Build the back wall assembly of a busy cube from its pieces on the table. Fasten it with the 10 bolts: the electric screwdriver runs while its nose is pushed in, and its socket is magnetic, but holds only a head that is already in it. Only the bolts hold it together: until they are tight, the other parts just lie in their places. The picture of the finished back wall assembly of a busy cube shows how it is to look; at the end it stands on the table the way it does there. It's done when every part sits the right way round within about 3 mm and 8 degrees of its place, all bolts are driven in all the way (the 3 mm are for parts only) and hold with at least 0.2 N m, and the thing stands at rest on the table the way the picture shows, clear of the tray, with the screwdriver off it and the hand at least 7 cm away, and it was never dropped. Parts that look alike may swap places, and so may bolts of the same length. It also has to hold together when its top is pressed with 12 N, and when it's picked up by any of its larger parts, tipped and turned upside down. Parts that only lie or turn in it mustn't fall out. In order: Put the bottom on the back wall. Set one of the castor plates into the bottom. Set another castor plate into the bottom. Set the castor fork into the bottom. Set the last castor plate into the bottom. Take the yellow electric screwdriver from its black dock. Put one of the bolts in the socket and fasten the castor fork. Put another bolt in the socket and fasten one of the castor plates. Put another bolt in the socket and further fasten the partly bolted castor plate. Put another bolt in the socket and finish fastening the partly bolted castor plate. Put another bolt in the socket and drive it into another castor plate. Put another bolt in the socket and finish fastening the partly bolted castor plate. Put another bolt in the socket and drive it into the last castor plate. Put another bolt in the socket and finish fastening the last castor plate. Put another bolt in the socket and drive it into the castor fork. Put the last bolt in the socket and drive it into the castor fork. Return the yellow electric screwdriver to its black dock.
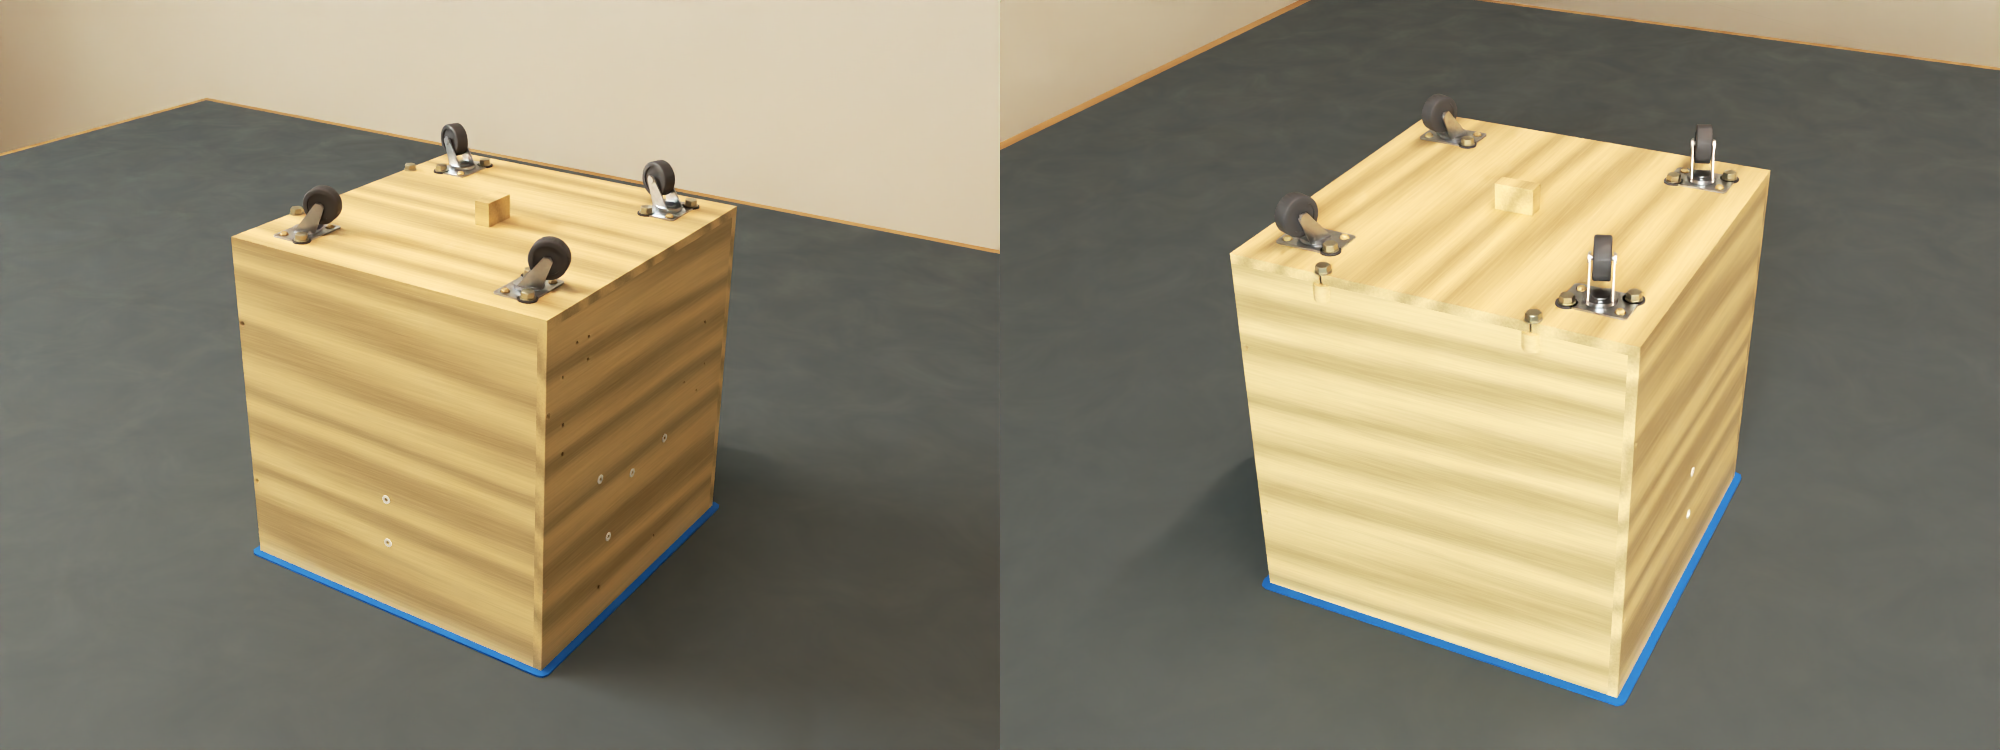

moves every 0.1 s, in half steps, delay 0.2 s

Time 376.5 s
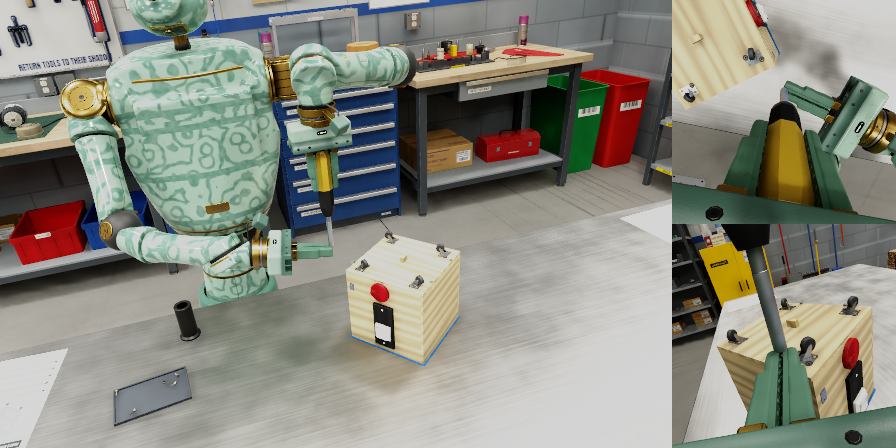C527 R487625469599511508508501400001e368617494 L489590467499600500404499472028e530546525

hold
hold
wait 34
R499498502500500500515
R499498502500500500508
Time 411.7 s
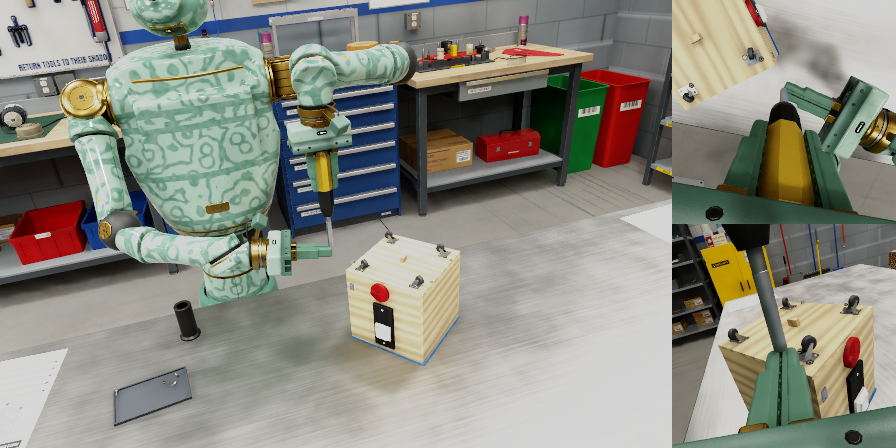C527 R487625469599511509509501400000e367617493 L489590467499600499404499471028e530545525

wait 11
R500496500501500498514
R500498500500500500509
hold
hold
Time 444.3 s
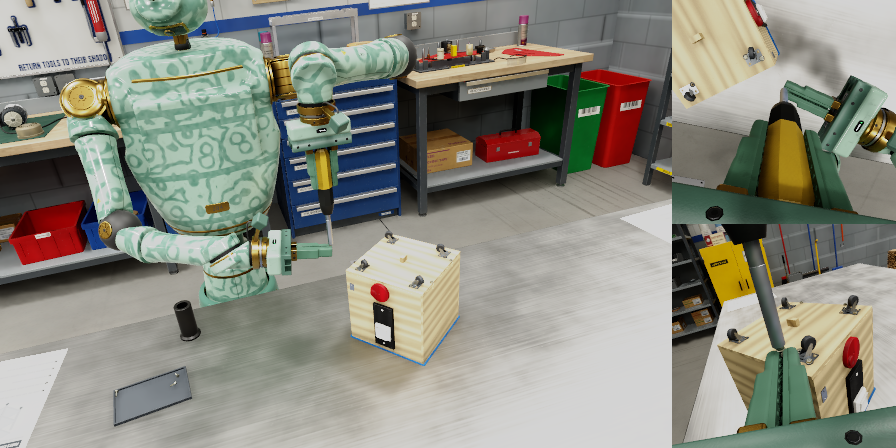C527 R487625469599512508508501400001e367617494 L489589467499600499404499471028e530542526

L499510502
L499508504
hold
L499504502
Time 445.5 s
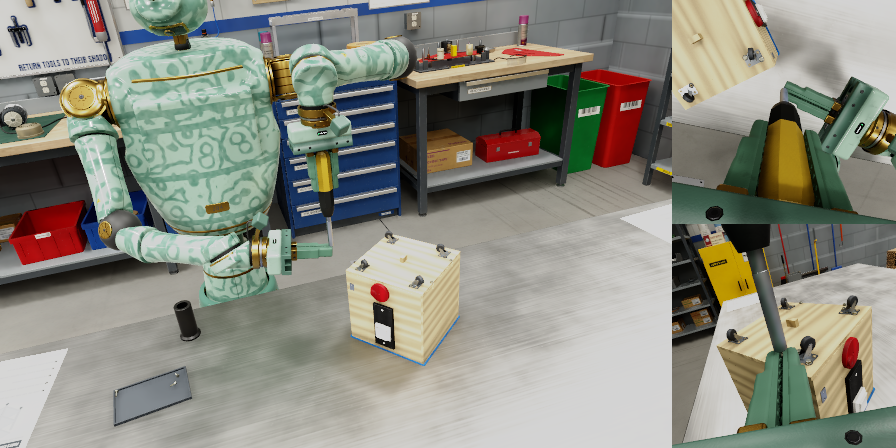C527 R487625469599512508508501400001e367616493 L490590467499600500404499471028e530542526

hold
hold
hold
hold
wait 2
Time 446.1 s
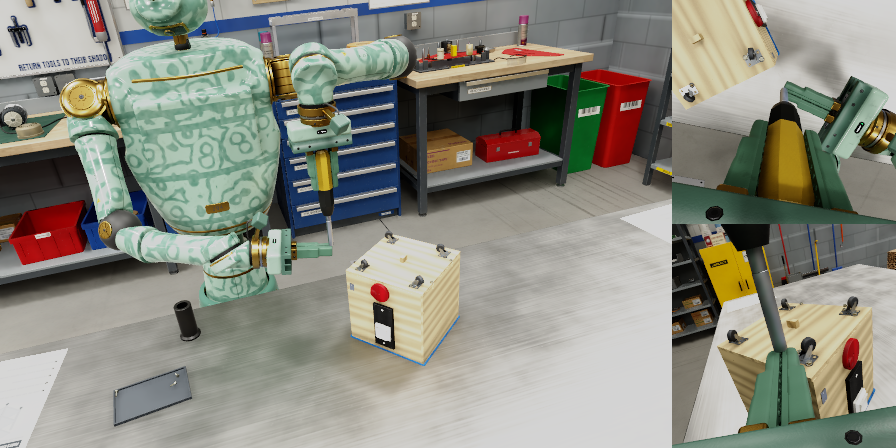C527 R487624469599512508508501400000e367616493 L489590467499600499404499471028e530542526

hold
hold
R499498502500500500514
R499498502500500500509
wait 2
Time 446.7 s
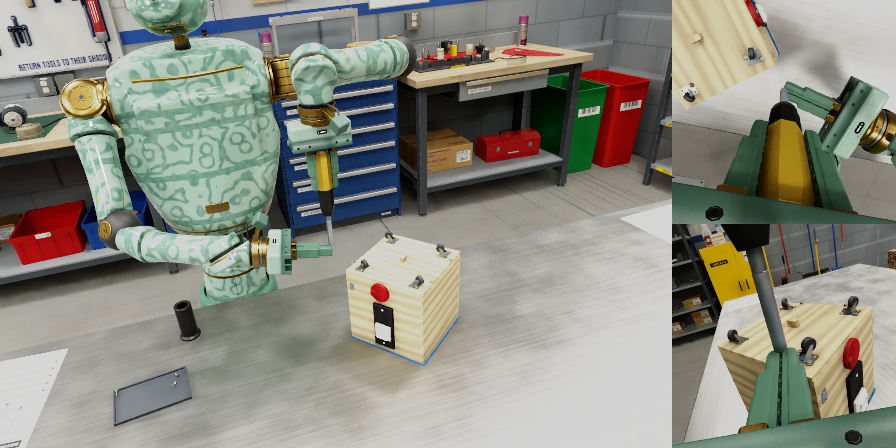C527 R487624469599512508508501400013e367616493 L489590467499600500404499471028e530542526

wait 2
R497500501
R490498499
R480500498498500499500 L499496502
R461506492496500507500e456496478 L503496503
R442514484491498516500 L506494506
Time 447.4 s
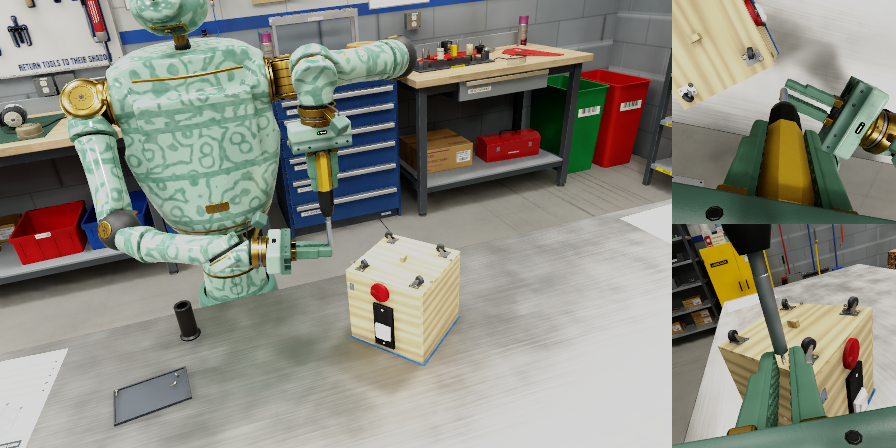C527 R487624469599512508508501400010e367616493 L489590467498600499404498472028e530542526

R425530477485496529500 L521490515
R413544469481494542500 L539490524
R406552465478492552500 L560496537
R402558459475490555500 L578500547
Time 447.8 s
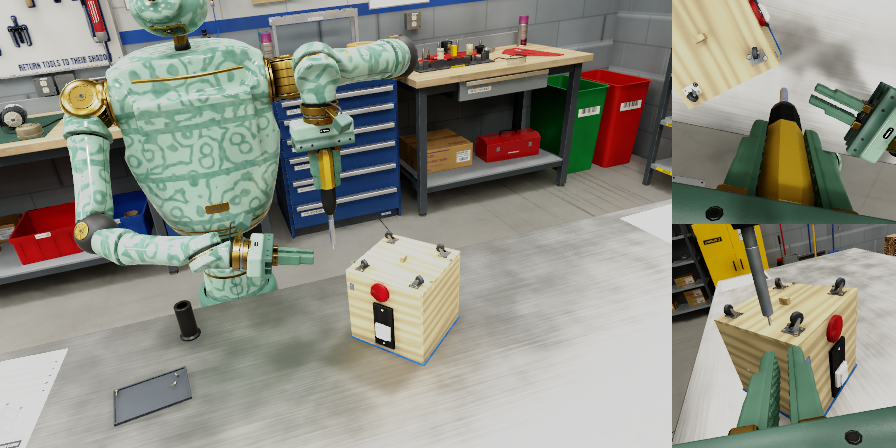C527 R475628466597524508509495401009e355613486 L492589468499600499404499472028e531542528

R396558457476488557500 L584504553
R394554457478486558500 L582506553
R393552459478484556500e475442465 L575512548
R395554461480482557500 L567516542
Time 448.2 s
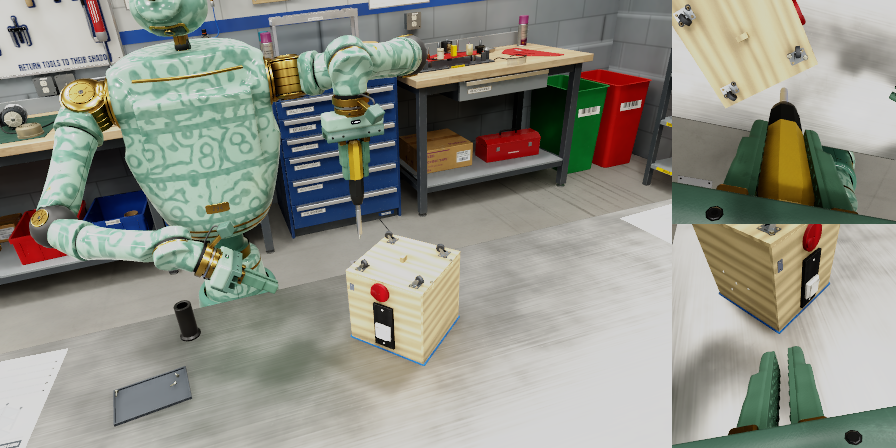C527 R457638459583556507518485403009e342601475 L505589476498600499404498472028e538544542

R397554462482480557500 L547522531
R397552460484480558500 L526526518
R395554459486480559500 L512522508
R397558462489480557500 L503514503
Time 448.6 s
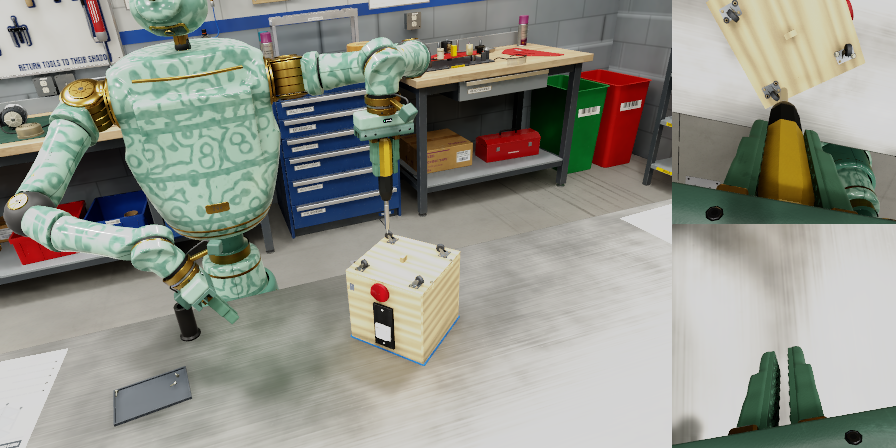C527 R432652450549587504539482410009e338591469 L521593486498600499404498472028e542548554

R404558466491482550500
R415552470495486538500
R436540476497492524500
R457528483498496512500
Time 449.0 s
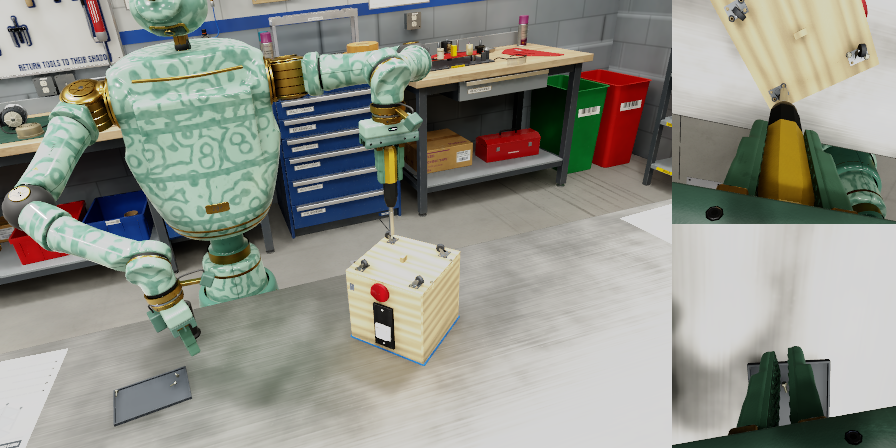C527 R411664442511599500556494417009e341587467 L523597487499600499404498471028e543550556

R480514492
hold
L500498500
hold
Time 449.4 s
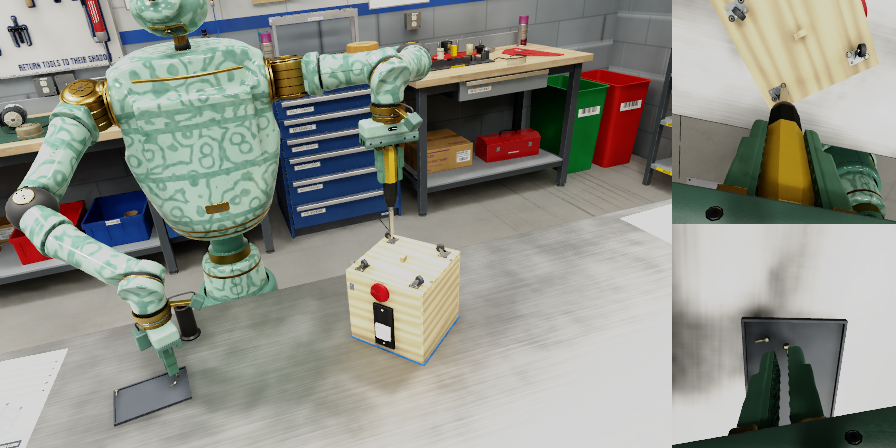C527 R401671438500600499560500420009e341589468 L523597487499600499404498471028e543550556

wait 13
L499500502
L499502502
L499504502
L499506502
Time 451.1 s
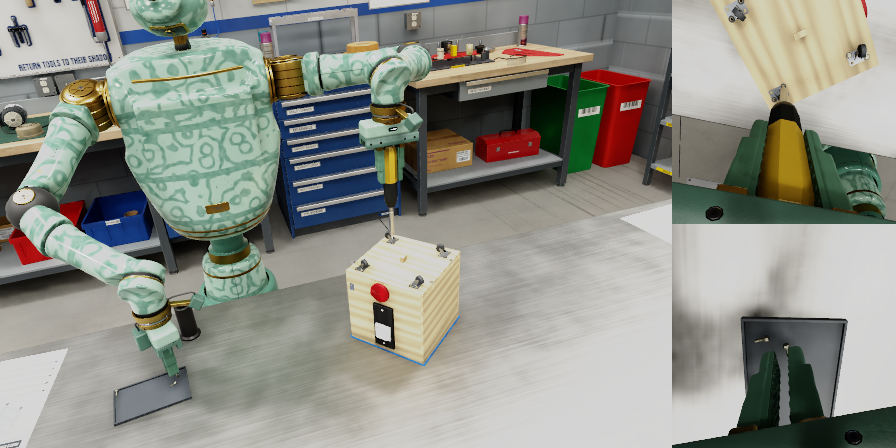C527 R401671438500600499560499420009e342589468 L523598487499600499404498471028e543550556

L499508502
L500508500
L500506500
L500506500
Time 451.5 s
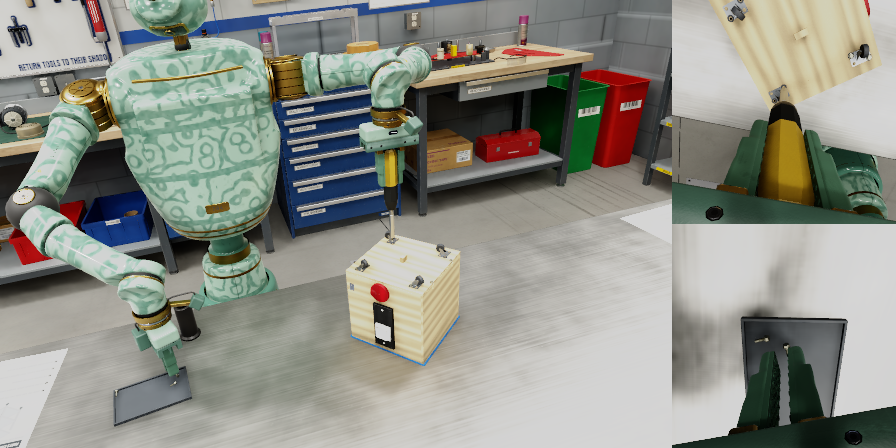C527 R401671438500600499560499420009e342589468 L523600487499600499404498472028e543551556

L499506502
L499506502
L499504502
L499498502
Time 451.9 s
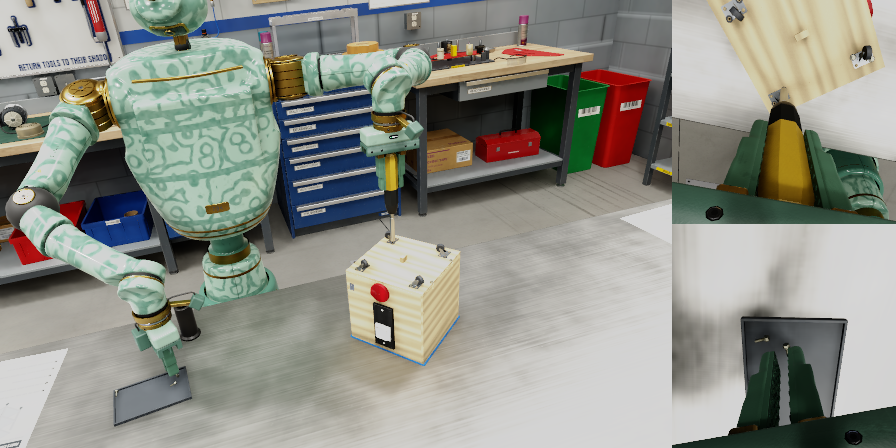C527 R401671438500600499560499420009e342589468 L523602487499600499404498471028e543552556

hold
hold
hold
hold
hold
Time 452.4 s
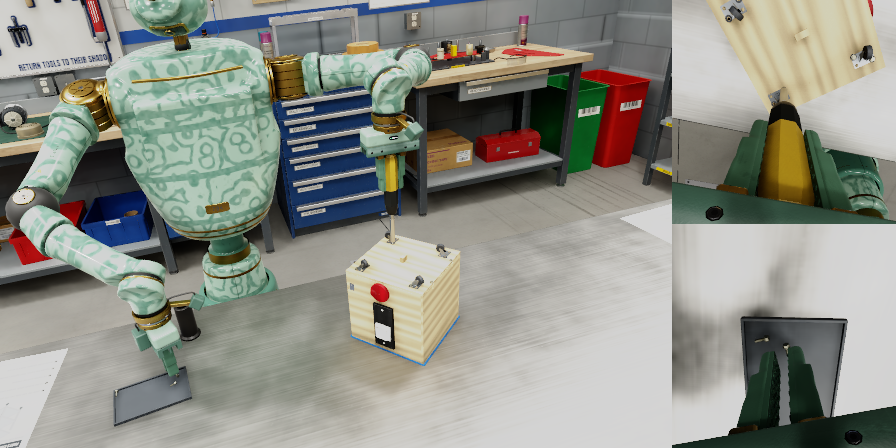C527 R401671438500600499560499420009e342589468 L523602487499600499404498471028e543552556

hold
L499500502
L499504502
L499508502
L502510501
L502508501
L499506502
L497506503
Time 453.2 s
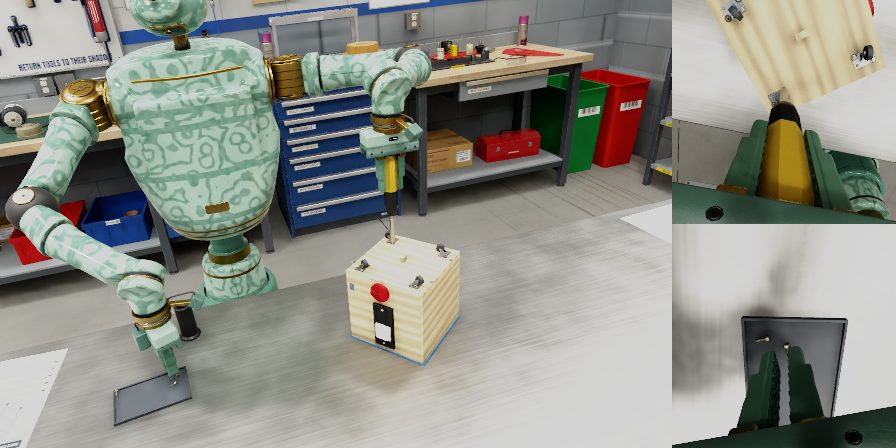C527 R401671438500600499560499420009e342589468 L523603487498600499404498472028e543552556

L497506501
L498508499
L501506498
L503506499
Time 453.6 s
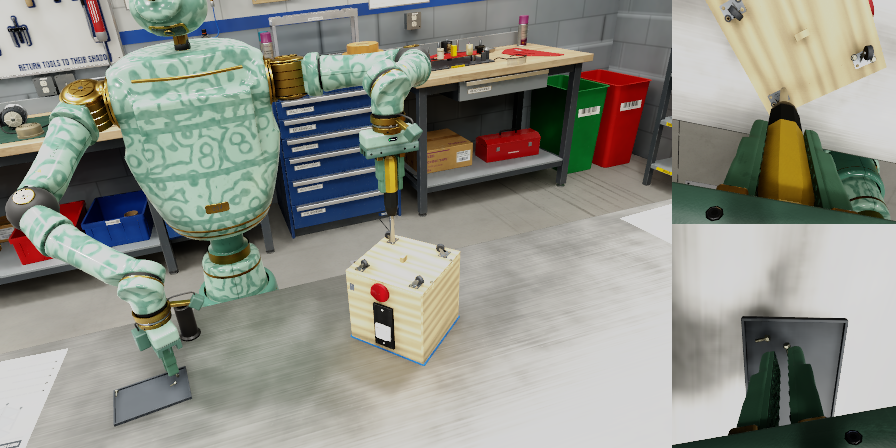C527 R401671438500600499560499420009e342589468 L523603487499600499404499472028e543552556

L502506501
L501506503
hold
L499508502
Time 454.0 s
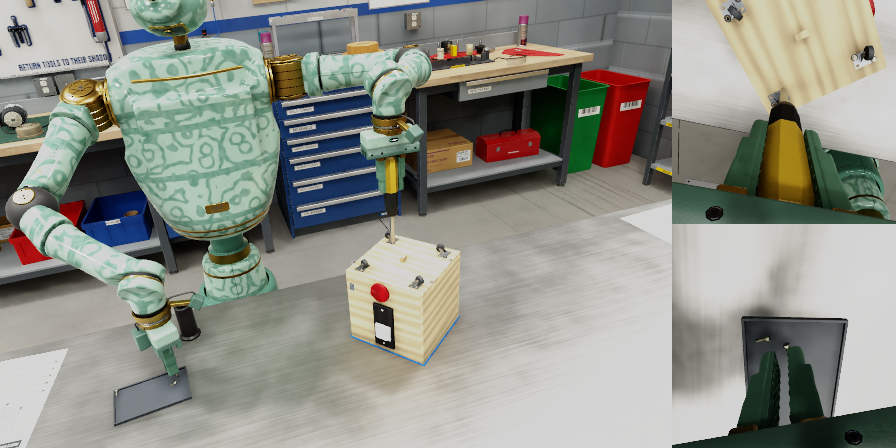C527 R401671438500600499560499420009e342589468 L523603487498600499404498471028e543552556

hold
hold
hold
hold
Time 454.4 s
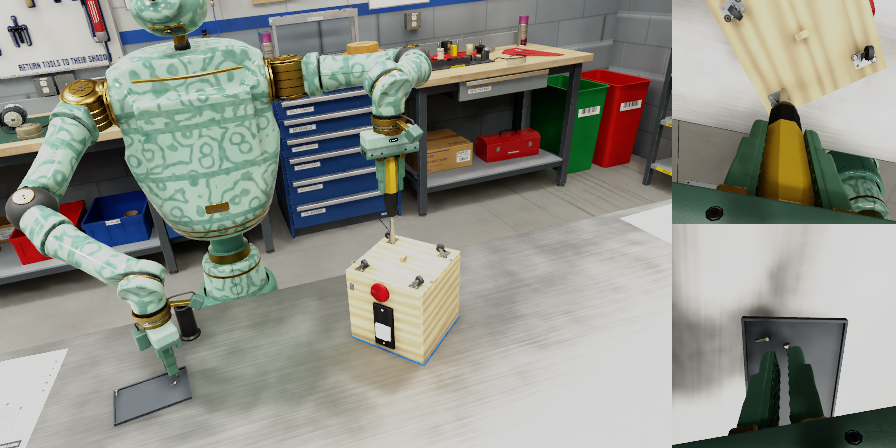C527 R401671438500600499560499420009e341589468 L523603487499600499404498472028e543552556

Le501518498
hold
hold
hold
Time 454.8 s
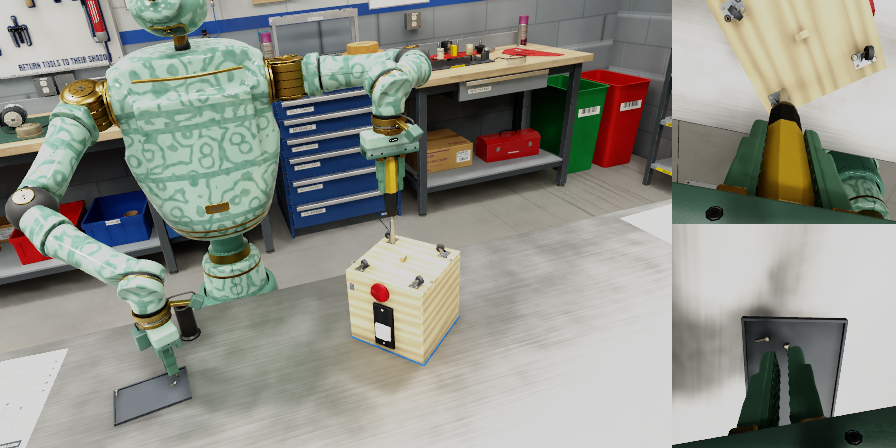C527 R401671438500600499560499420009e341589468 L523603487499600499404498471028e543553556

hold
hold
L500508500
hold
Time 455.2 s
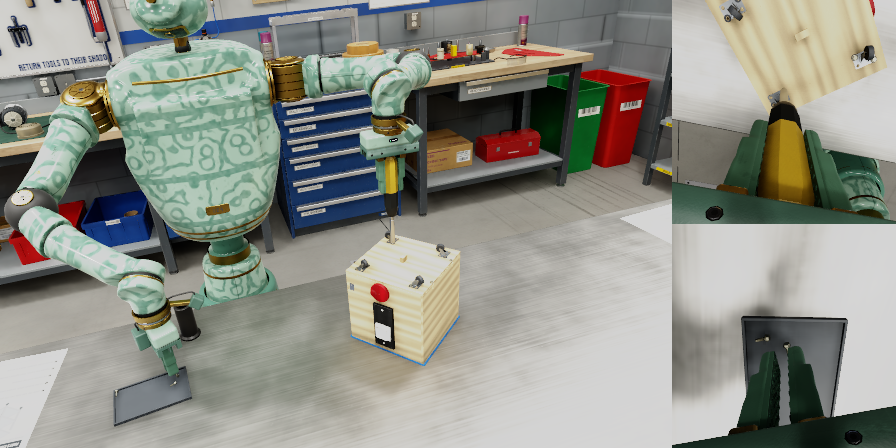C527 R401671438500600499560499420009e341589467 L523603487499600499404498472028e543554556

hold
hold
hold
hold
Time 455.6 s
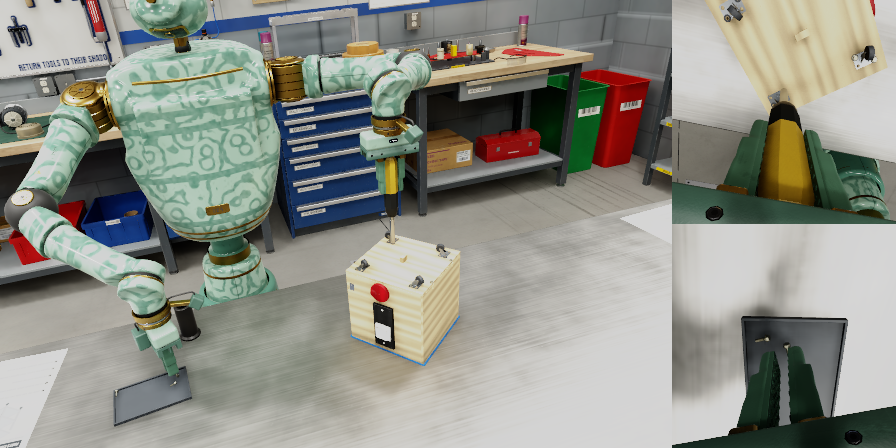C527 R401671438500600499560499420009e341589467 L523603487499600499404499472028e543554556

L499508502
hold
hold
hold
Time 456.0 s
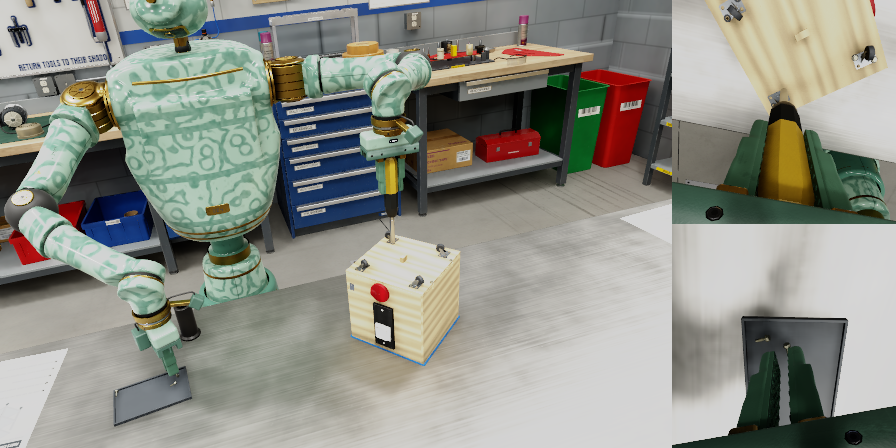C527 R401671438500600499560499420009e341589467 L523604487499600499404499472028e543554556

hold
hold
hold
L500508500
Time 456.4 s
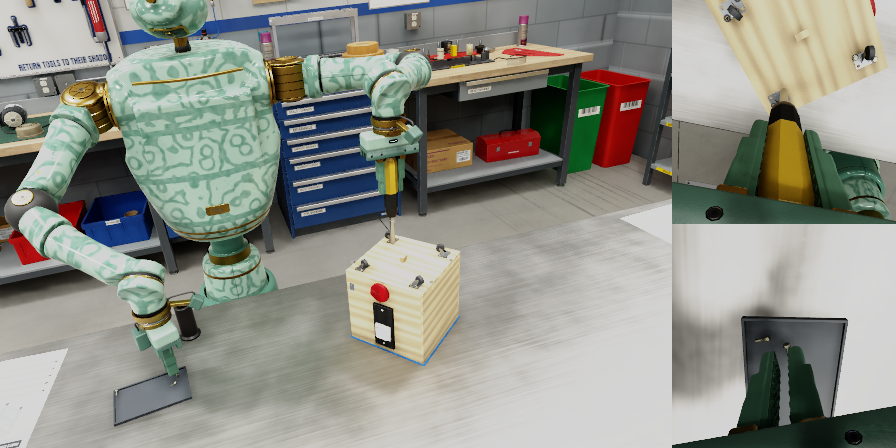C527 R401671438500600499560499420009e341589467 L523604487499600499404499472028e543554556

hold
R498502499500502500500
R495508496
R492514493500506500500
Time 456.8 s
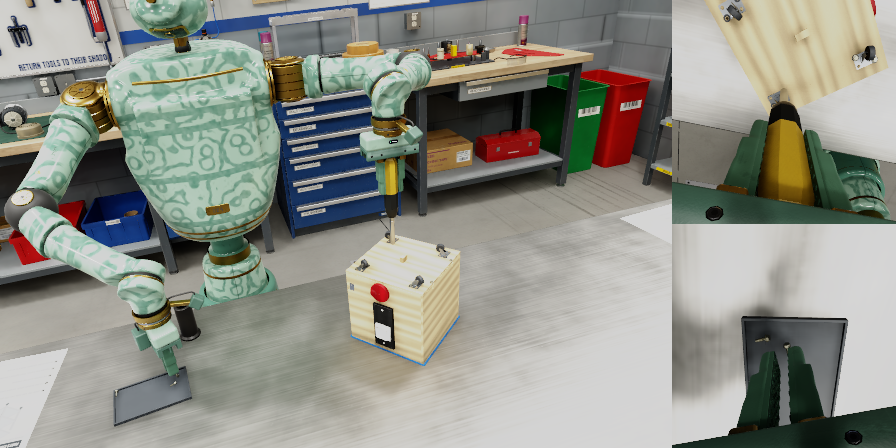C527 R401671438500600499560499420009e341589467 L523604487499600499404499472028e543554556

R490520491500508500500
R490522491500506500500
R492520493499506502500
R495518496
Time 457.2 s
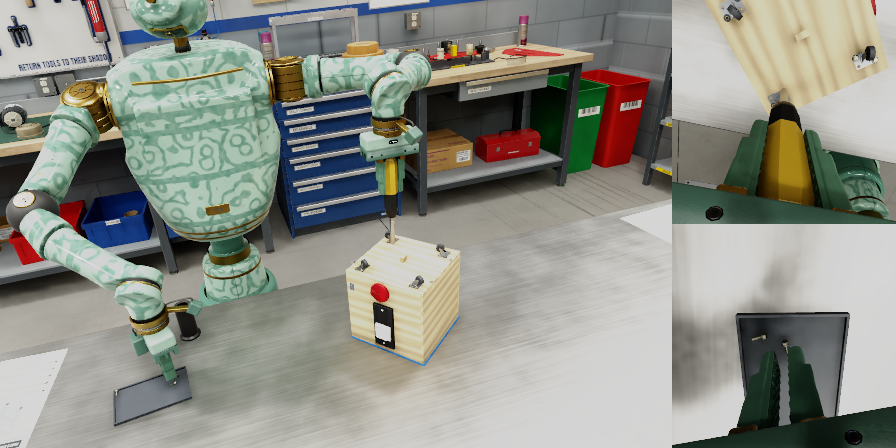C527 R399674437500600499556499417009e341591468 L523604487499600499404499471028e543554556

R498516499
R500510500
R501506498
R500504500
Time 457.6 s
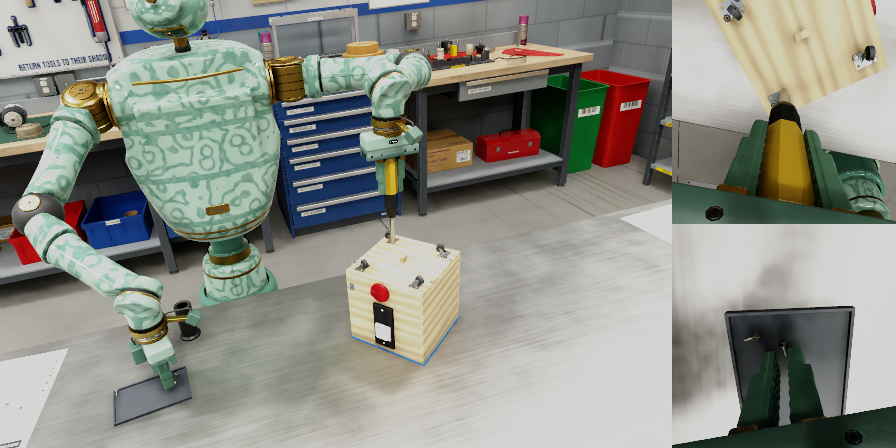C527 R398678436499600499554500416009e343593469 L523604487499600499404499472028e543554556

R500502500
hold
R500500500500500500503
R500500500500500500503
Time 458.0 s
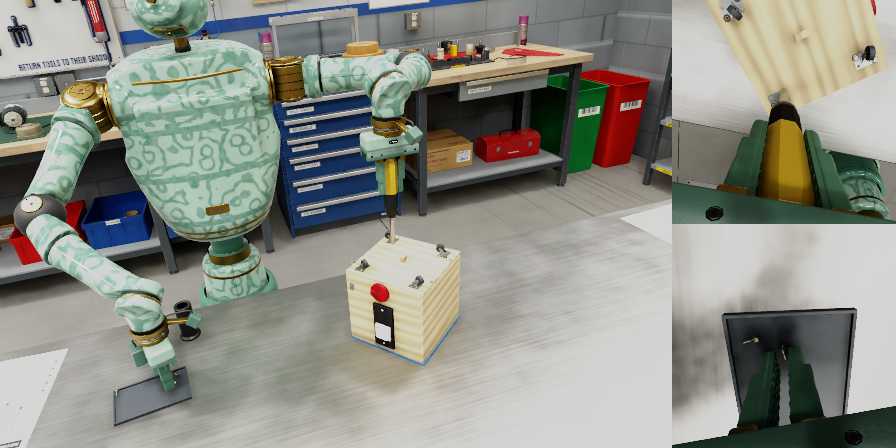C527 R398679435499600499554500416009e343593469 L523604487499600499404499472028e543554556

R500500500500500500495
hold
hold
R503500503
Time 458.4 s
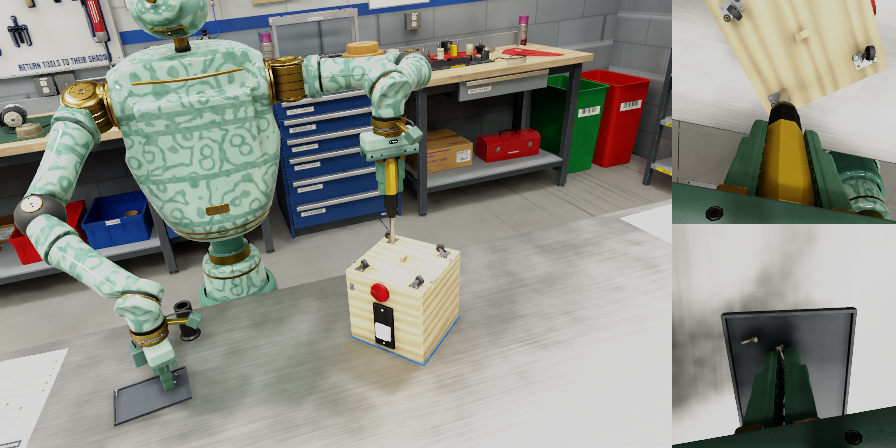C527 R398679435499600499554500416003e343593469 L523604487499600499404499472028e543554556

R505500504
R503502503
R500502500
R500502500
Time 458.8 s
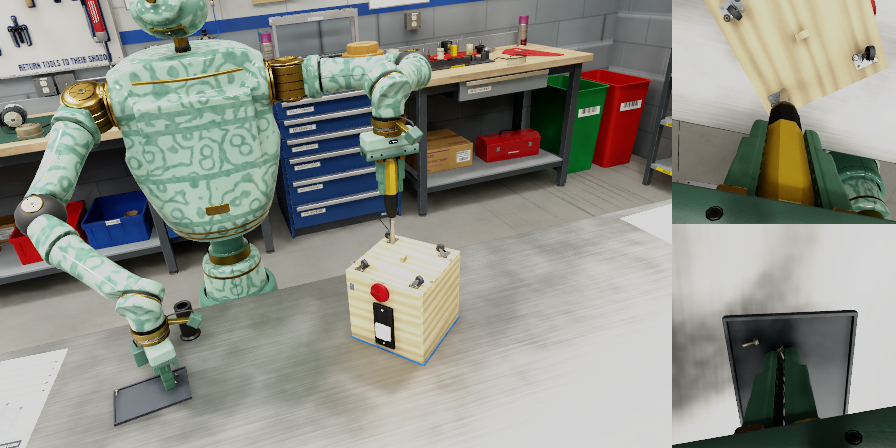C527 R398679436499600499554500416003e343594469 L523604487499600499404499472028e543554556

R500502500500500500495
L499508502
hold
hold
hold
